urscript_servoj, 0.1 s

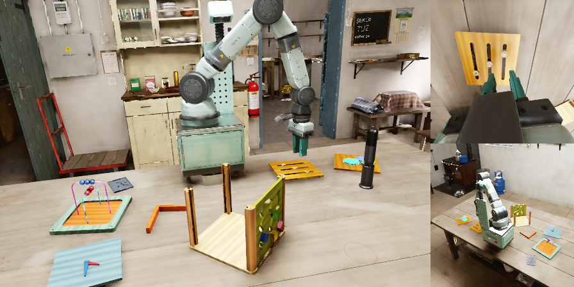R joints -66 41 8 123 -20 17 -9, 117 343 110, 1 -1 -100, 98 18 1, 32. Camera 1130 -139 536, -94 14 -33, 16 98 -6
servoj([-1.1563, 0.7107, 0.1416, 2.1541, -0.3442, 0.2984, -0.1515])
rq_move(169)

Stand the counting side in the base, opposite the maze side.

servoj([-1.2418, 0.7996, 0.1196, 2.1647, -0.4480, 0.1969, -0.2155])
